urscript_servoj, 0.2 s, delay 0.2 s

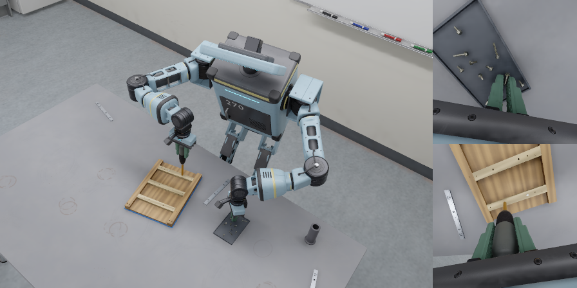R joints 110 37 -82 115 -93 96 78, 439 -135 935, -1 0 -100, 0 -100 0, 31. L joints 100 36 -94 93 -104 77 10, 514 178 775, 0 0 -100, -76 -65 0, 8. Torso joints 408. Base. Camera 1486 517 2212, -65 -30 -70, -48 87 7
servoj([1.9227, 0.6396, -1.4319, 2.0045, -1.6192, 1.6736, 1.3536]) # right
rq_move(184) # right
servoj([1.7506, 0.6219, -1.6448, 1.6295, -1.8190, 1.3484, 0.1801]) # left
rq_move(237) # left
set_torso([0.408])
set_base([0.000, 0.000, 0.0000])

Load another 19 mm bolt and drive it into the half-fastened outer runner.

servoj([1.9173, 0.6393, -1.4368, 2.0044, -1.6270, 1.6692, 1.3540]) # right
rq_move(255) # right
servoj([1.7505, 0.6214, -1.6446, 1.6274, -1.8184, 1.3476, 0.1787]) # left
rq_move(234) # left
set_base([0.000, 0.000, 0.0002])
